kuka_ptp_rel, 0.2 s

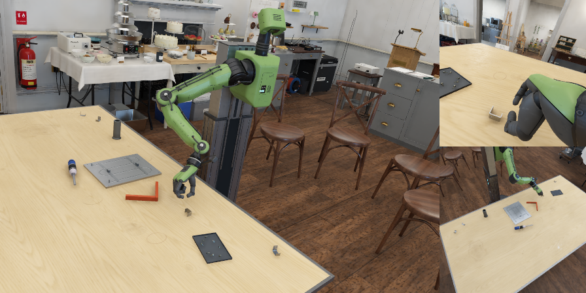R joints -34 63 107 -66 132, 352 -544 810, 38 -10 -92, 10 -99 14, 6, tips 18 32 106, 18 63 108, 7 43 74, -10 40 66. Torso joints 706. Base. Camera 1462 -1320 1657, -71 58 -40, 57 80 15

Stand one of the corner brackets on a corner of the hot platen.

PTP_REL {A1 0.65, A2 -0.65, A3 -0.33, A4 0.04, A5 -0.86}
GRIP(6.8)
